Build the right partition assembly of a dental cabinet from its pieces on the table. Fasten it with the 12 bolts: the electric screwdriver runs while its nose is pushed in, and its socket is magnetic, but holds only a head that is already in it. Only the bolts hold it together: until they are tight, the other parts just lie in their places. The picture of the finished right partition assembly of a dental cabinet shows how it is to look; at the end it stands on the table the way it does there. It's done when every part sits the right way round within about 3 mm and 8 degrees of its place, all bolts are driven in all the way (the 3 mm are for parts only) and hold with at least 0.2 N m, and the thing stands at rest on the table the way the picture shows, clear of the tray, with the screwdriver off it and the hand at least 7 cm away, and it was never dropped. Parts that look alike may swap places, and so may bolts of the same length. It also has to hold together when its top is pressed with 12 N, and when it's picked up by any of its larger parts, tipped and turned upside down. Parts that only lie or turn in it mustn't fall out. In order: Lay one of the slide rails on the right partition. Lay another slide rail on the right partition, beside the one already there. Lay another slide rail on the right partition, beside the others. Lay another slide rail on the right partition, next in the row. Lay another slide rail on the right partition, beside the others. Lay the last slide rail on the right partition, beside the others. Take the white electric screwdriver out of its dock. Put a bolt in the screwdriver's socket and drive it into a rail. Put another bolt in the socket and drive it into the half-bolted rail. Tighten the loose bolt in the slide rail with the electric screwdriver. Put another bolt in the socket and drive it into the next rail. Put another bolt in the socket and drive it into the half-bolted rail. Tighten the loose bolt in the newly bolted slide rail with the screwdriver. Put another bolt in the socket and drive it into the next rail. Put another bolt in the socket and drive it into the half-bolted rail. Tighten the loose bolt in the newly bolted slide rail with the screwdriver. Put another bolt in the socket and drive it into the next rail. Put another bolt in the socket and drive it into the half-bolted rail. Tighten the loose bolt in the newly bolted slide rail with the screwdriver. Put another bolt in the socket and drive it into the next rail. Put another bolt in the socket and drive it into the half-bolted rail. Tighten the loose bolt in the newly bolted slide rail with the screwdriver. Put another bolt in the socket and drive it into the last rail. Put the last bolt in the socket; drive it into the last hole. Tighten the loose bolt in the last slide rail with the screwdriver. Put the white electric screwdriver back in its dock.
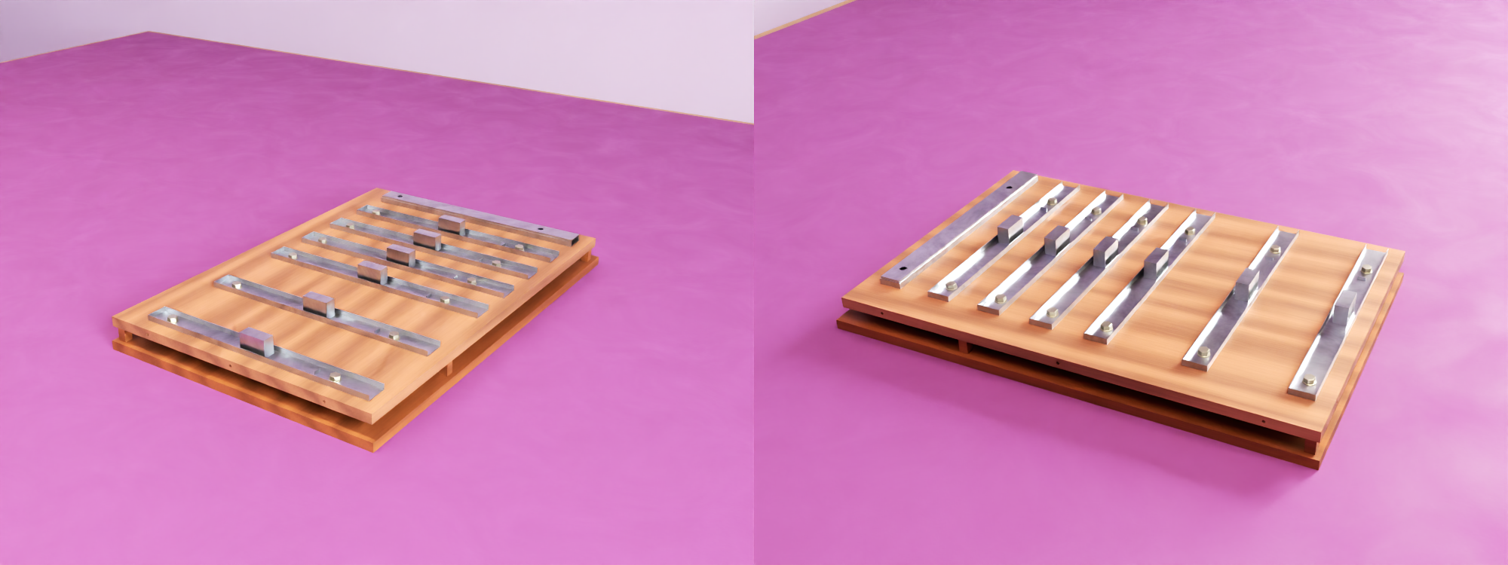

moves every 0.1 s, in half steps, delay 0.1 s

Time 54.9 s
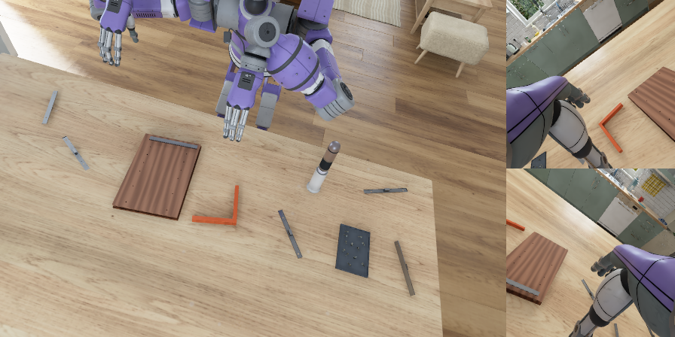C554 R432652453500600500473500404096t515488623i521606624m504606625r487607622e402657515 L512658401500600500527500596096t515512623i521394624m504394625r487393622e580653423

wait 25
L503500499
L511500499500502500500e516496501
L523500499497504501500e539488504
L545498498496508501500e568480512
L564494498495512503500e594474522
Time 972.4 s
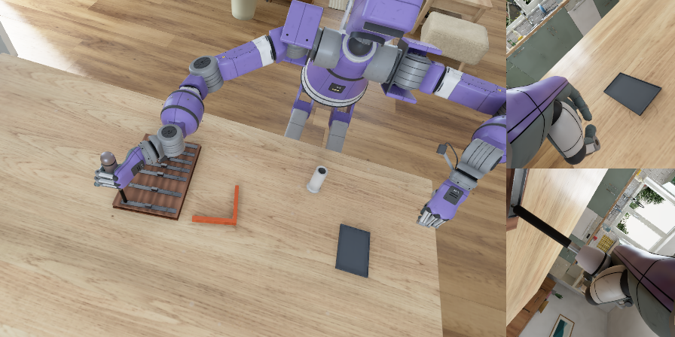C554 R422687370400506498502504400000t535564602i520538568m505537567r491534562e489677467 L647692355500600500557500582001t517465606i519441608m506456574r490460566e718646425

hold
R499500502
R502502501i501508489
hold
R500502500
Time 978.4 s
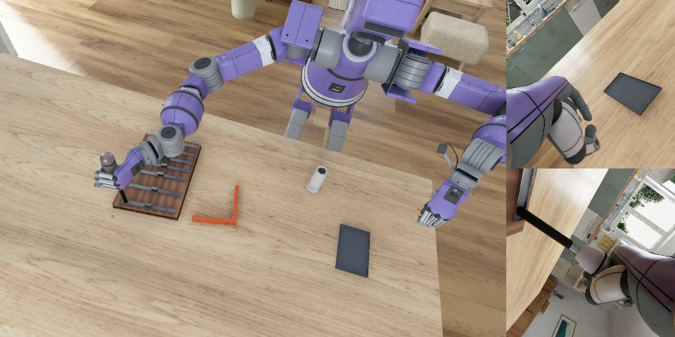C554 R422689370400507498502503400000t535564602i520538568m505537568r491534562e489678467 L647692356500600500557500582001t517465606i519441608m506456574r490460566e718646425

hold
hold
hold
hold
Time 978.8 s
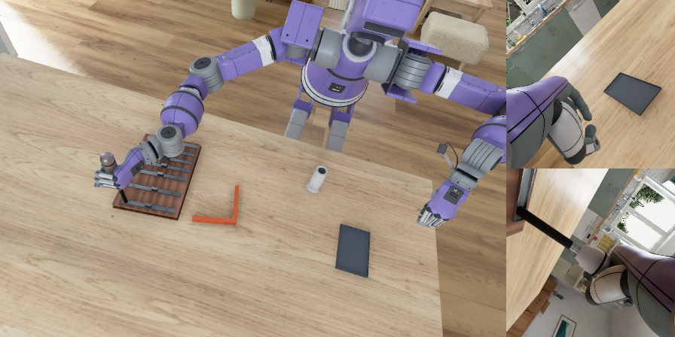C554 R422689370400507498502503400000t535564602i520538568m505537567r491534562e489678467 L647692356500600500557500582001t517465606i519441608m506456574r490460566e718646425

hold
R501506498503498503500
R501504498501494503500
R501504496501492503500
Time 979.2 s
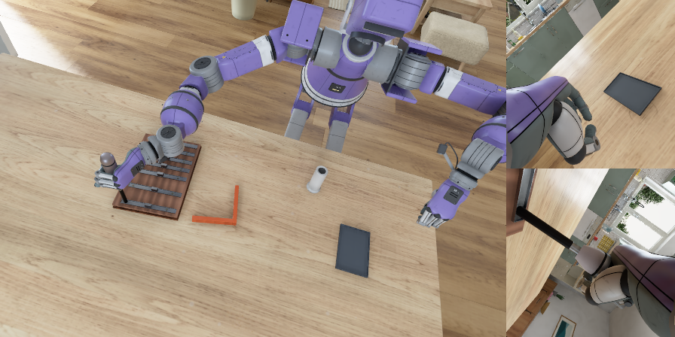C554 R422689370400507497504503400000t535564602i520538568m505537567r491534562e489678467 L647692356500600500557500582001t517465606i519441608m506456574r490460566e718646425

R501504498501494503500
R499504497502496501500
hold
R503502499501498503500
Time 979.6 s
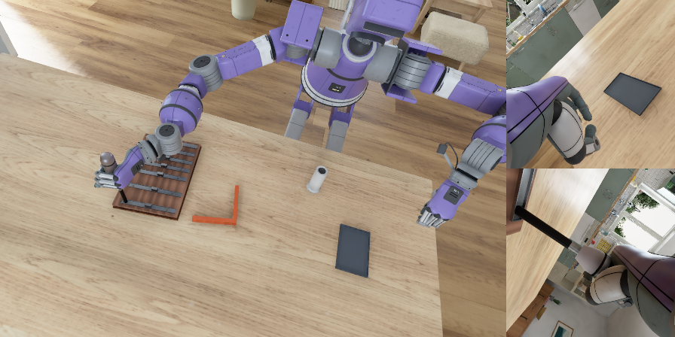C554 R422689369400507494507504400000t535564602i520538568m505537567r491534562e488677468 L647692356500600500557500582001t517465606i519441608m506456574r490460566e718646425

R505498497
R504494499
R503488499
R502484501r500508493
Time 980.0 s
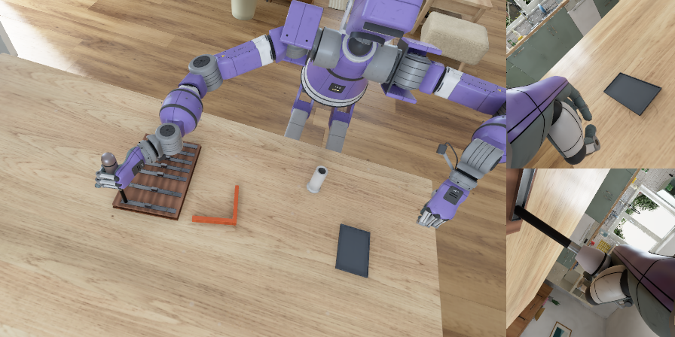C554 R423688369400505493507505400000t535564602i520538568m505537567r491534562e488677468 L647692355500600500557500582001t517465606i519441608m506456574r490460566e718646425

hold
Ri500508489
hold
R500496500
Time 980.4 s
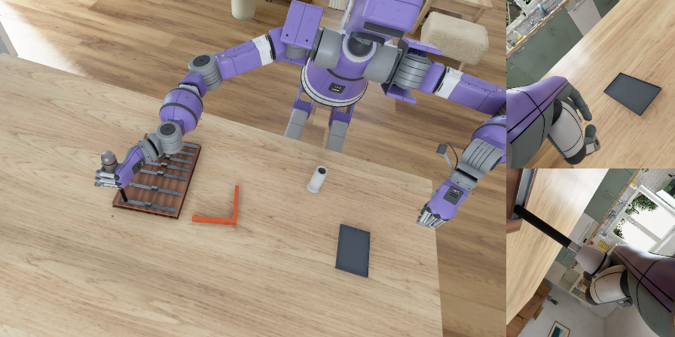C554 R423687369400505493507504400000t535564602i520538568m505537567r491534562e488677468 L647692355500600500557500582001t517465606i519441608m506456574r490460566e718646425

hold
R500498500i501508489r499508493
R500500500
R500504500
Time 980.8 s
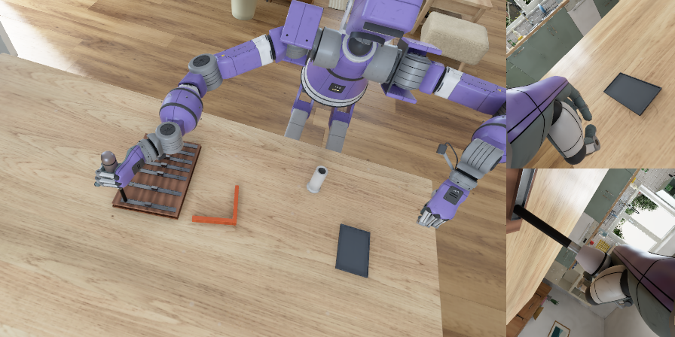C554 R423687369400505493507505400000t535564602i520538568m505537567r491534562e488677468 L647692355500600500557500582001t517465606i519441608m506456574r490460566e718646425

R500504500
R500504500
R500504500
R502506501
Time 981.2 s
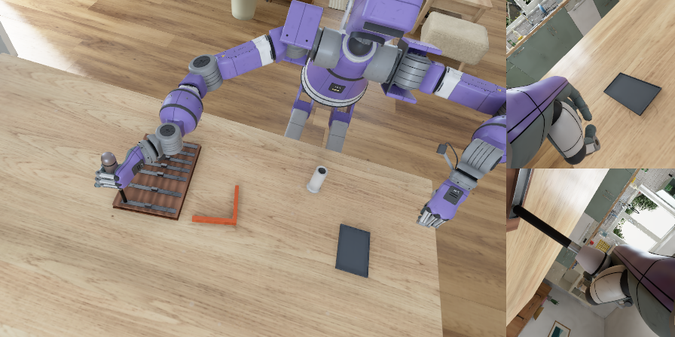C554 R423688369400505493507504400000t535564602i520538568m505537567r491534562e488677468 L647692356500600500557500582001t517465606i519441608m506456574r490460566e718646425

R502504501
R500502500
R500502500
hold
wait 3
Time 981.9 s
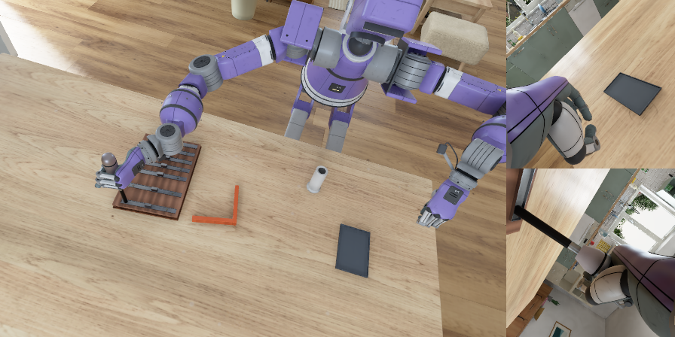C554 R423689369400506493507504400000t535564602i520538568m505537567r491534562e488678468 L647692356500600500557500582001t517465606i519441608m506456574r490460566e718646425

R500504500501502498500i502508489
hold
R501502503500504500500r499508493
hold
R500502500500502500500
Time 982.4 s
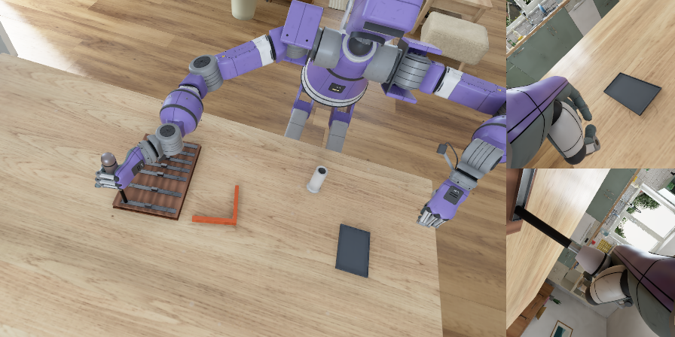C554 R423689369400506495505504400000t535564602i520538568m505537567r491534561e488678468 L647692356500600500557500582001t517465606i519441608m506456574r490460566e718646425

Ri501508489
R501500498
R503496499
R503490499
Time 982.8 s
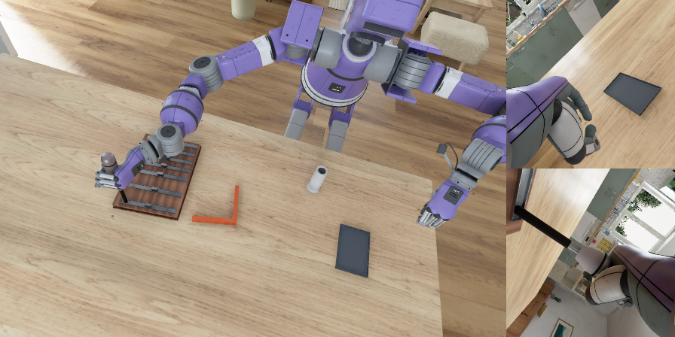C554 R423689369400506495505505400000t535564602i520538568m505537567r491534561e489678467 L647692356500600500557500582001t517465606i519441608m506456574r490460566e718646425

R503482499
R502480501
hold
hold
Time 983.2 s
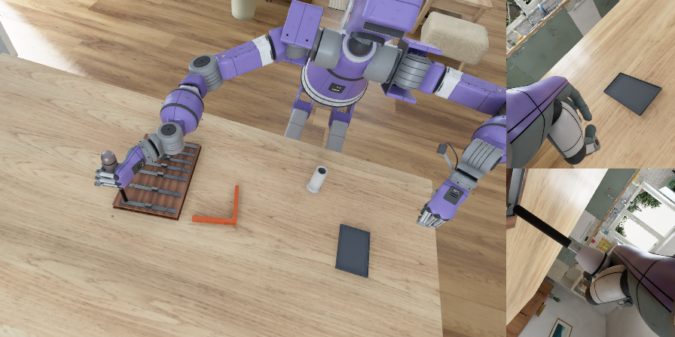C554 R423686369400506495505505400000t535564602i520538568m505537567r491534561e488677467 L647692356500600500557500582001t517465606i519441608m506456574r490460566e718646425

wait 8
Ri500508489
hold
hold
R500498500
R504494499
R511488499i501508489
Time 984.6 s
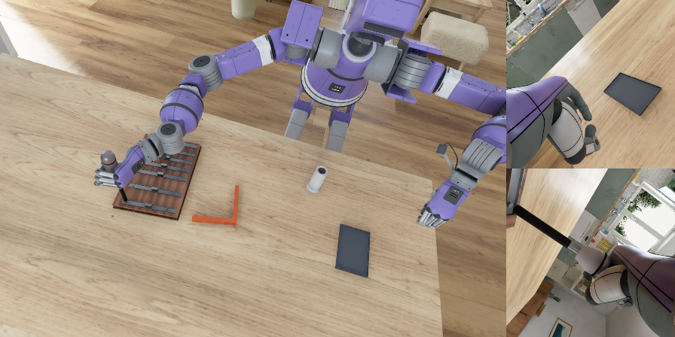C554 R423686369400506495505505400000t535564602i520538568m505537567r490534561e488677467 L647692355500600500557500582001t517465606i519441608m506456574r490460566e718646425

R524478491501496498500
R542470487501494498500
R566472480501492498500
R583480477500492500500
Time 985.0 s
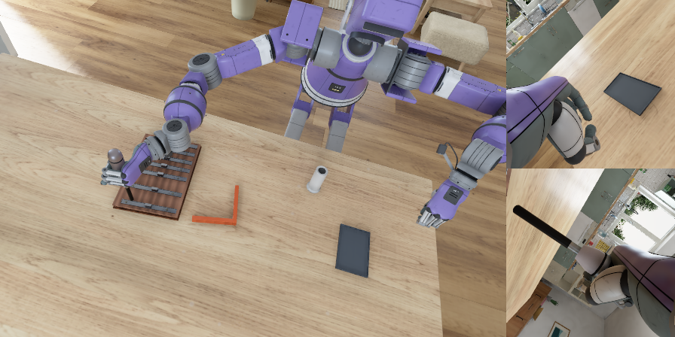C554 R434680366401506490510505401000t535564602i520538568m505537567r490534561e488676468 L647692356500600500557500582001t517465606i519441608m506456574r490460566e718646425

R588494474500490500500e504504493
R584506475501490498500
R572514480499492497500
R560520484500494500500i502508489
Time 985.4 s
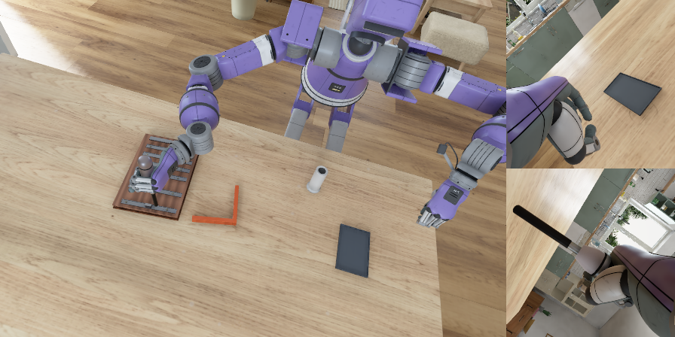C554 R450681361401506484516505401000t535564602i520538568m505537567r490534561e489678466 L647692355500600500557500582001t517465606i519441608m506456574r490460566e718646425

R539518490500496500500
R520512496
R508504501
hold
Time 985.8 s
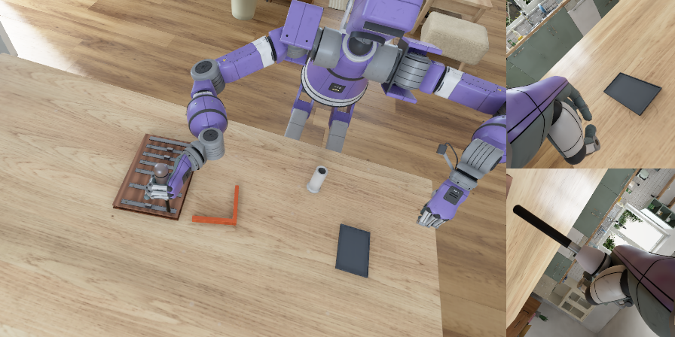C554 R456684360402505483518505402000t535564602i520538568m505537567r491534561e490680466 L647692355500600500557500582001t517465606i519441608m506456574r490460566e718646425

hold
Ri501508489
hold
Rr500508494
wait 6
Rr499508493
hold
Ri500508489
hold
hold
hold
hold
Ri501508489
hold
hold
hold
R497500503
R491504510
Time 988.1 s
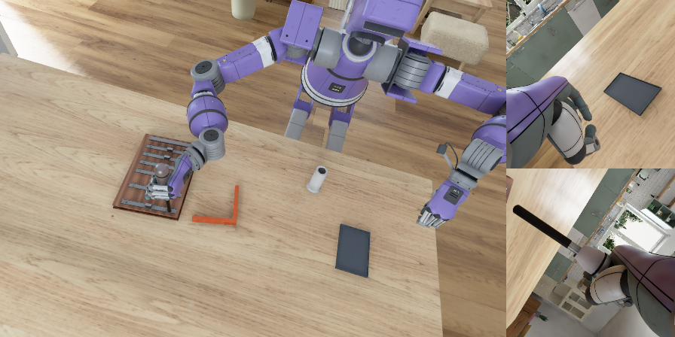C554 R455684360402505483518505402000t535564602i520538568m505537567r491534562e490680466 L647692355500600500557500582001t517465606i519441608m506456574r490460566e718646425

R487508515
R487510515
R491506510i502508489
hold
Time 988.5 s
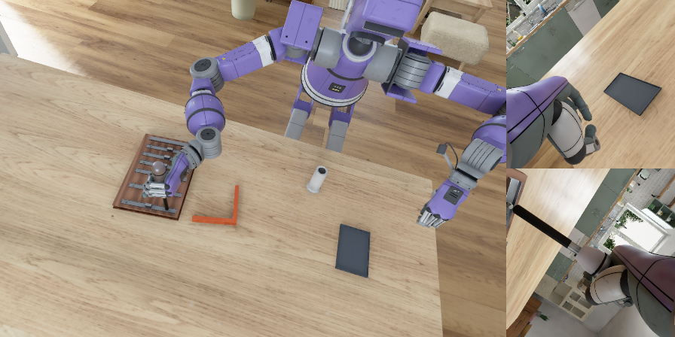C554 R453686362402505483518505402000t535564602i520538568m505537567r491534562e489680469 L647692356500600500557500582001t517465606i519441608m506456574r490460566e718646425

hold
hold
R500500500r499508493
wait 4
R502500501i501508489
R502502501
R502502501
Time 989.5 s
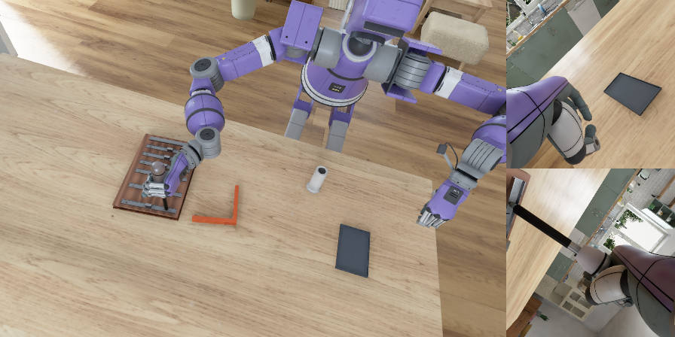C554 R453687363402505483518505402000t535564602i520538568m505537567r491534562e489680469 L647692355500600500557500582001t517465606i519441608m506456574r490460566e718646425

R502502501
R502502501
R500502500
R500502500
